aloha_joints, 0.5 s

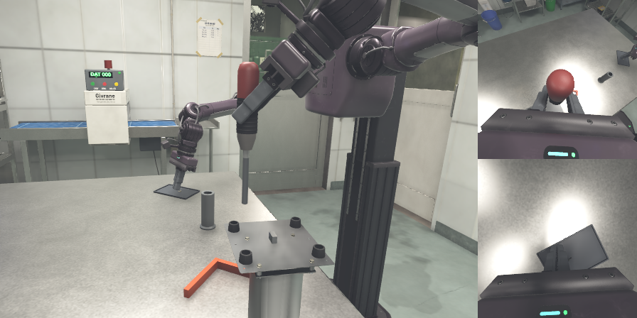R joints 47 28 -54 70 -64 -41 78, 595 -156 41, 28 6 -96, 43 -90 7, 2. L joints -1 100 8 84 -59 33 65, 539 502 388, 57 -37 -74, -55 -83 -1, 33. Torso joints 763. Base. Camera 687 989 447, -27 -93 -25, -96 27 3
[-0.010, 1.749, 0.133, 1.465, -1.034, 0.574, 1.134, 0.30, 0.813, 0.492, -0.944, 1.221, -1.120, -0.724, 1.360, 0.02, 0.763, 0.000, 0.000, 0.000]

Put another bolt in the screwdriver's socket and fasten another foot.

[0.192, 1.577, 0.048, 1.718, -1.180, 0.493, 1.039, 0.00, 0.797, 0.607, -1.136, 1.481, -0.889, -0.675, 0.883, 0.00, 0.762, 0.000, 0.000, 0.000]
